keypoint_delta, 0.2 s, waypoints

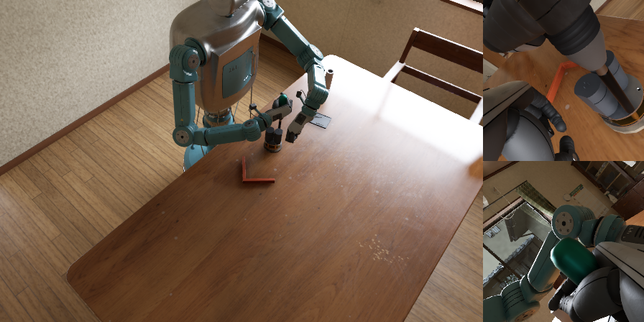R 187 1044 1163, 19 -8 98, 98 -6 -20, 0, tips 10 50 119, 19 37 119, 7 40 76. L 231 1187 1041, 0 100 1, 65 -1 76, 1, tips 17 -35 107, 18 -59 108, 7 -44 74. Base. Camera 2031, 1 79 61, 100 -1 0

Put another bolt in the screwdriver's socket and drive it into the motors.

R501501500499502500499502500t511520489i503487491m500501496 L500500500503500504497500497t500500500i500500500m500500500 B500500500
